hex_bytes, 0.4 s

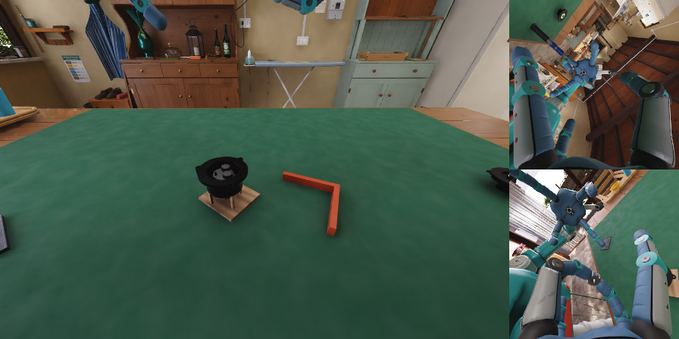R 1 -64 233, -94 35 -6, 35 94 -1, 13, tips 0 -14 110, 75 0 122, 0 13 110, -75 0 122. L -92 -114 250, 100 0 5, -5 0 100, 94, tips 0 55 123, 95 0 110, 0 -52 123, -96 0 108. Base. Head -3 35. Camera 286, 0 58 82, 100 0 0

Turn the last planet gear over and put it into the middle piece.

8AD60D835B287FA7BCFEF80080080080080080080080080080080080080180F85B7E48018197B08007868018008008008008BD77E800800800800800800800800
